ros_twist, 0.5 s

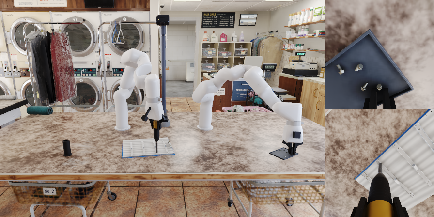R 508 -45 188, -10 8 -99, -58 -82 -1, 36. L 516 766 31, 21 -2 -98, 10 99 0, 8. Camera 1715 -6 627, -96 0 -27, 0 100 0

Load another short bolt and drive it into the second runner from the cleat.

right_twist: {linear: {x: -0.001, y: 0.000, z: -0.001}, angular: {x: 0.00, y: 0.00, z: 0.00}}
right_gripper: {position: 0.001}
left_twist: {linear: {x: 0.000, y: 0.000, z: 0.005}, angular: {x: 0.00, y: 0.00, z: 0.01}}
left_gripper: {position: 0.000}
